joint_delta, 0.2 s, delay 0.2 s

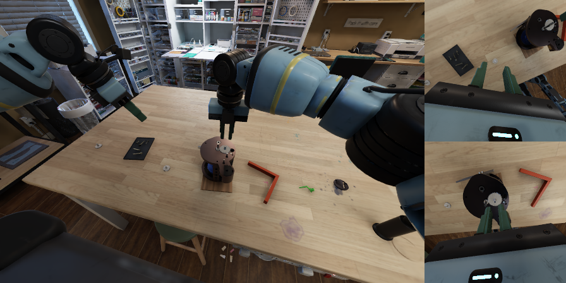R joints 129 -6 -93 56 100 -93 55, 565 64 201, -1 -1 -100, 12 -99 1, 15. L joints 125 69 -74 110 97 -87 8, 510 332 276, 31 -22 -93, -57 -82 0, 36. Torso joints 369. Base. Head 15 44. Camera 207 21 515, 70 18 -69, 25 -97 0

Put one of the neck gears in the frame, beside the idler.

R501530505542497506502500 L492497496502494503503503 B500500500
